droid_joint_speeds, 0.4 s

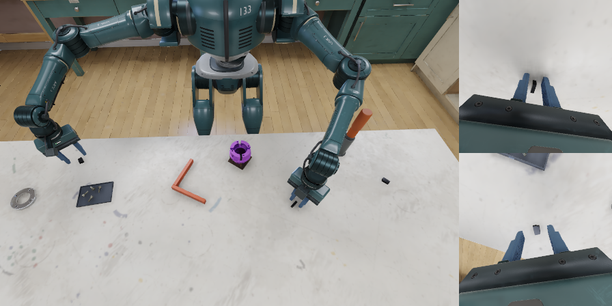R joints 64 78 -74 74 -93 79 -43, 422 -568 50, 0 0 -100, 62 -78 0, 47. L joints 80 31 -97 60 -89 67 162, 603 224 15, 10 -11 -99, 73 69 0, 26. Torso joints 334. Base. Camera 881 -4 724, -56 0 -83, 3 100 -1

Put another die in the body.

[0.00, 0.00, 0.00, 0.00, 0.00, 0.00, 0.00, 0.57, -0.02, 0.00, 0.00, -0.01, 0.00, -0.02, -0.01, 0.77, 0.000, 0.000, 0.000, 0.000]
